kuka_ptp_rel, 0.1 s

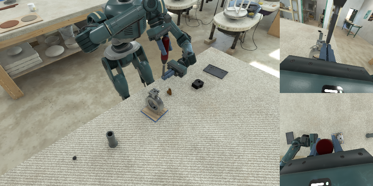R joints 109 34 -78 103 -95 94 -121, 499 -104 385, 49 8 -87, 16 -99 0, 35. L joints 46 18 -50 85 -66 48 -66, 488 -97 207, -1 -99 -11, -100 1 0, 3. Torso joints 357. Base. Camera 973 -618 836, -56 40 -73, 63 78 -5

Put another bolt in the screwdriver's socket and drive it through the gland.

R: PTP_REL {A1 0.49, A2 0.25, A3 -1.05, A4 0.31, A5 0.26, A6 -0.84, A7 0.22}
R: GRIP(0.5)
L: PTP_REL {A1 -0.08, A2 -0.01, A3 0.00, A4 -0.04, A5 0.02, A6 0.00, A7 -0.12}
L: GRIP(3.5)
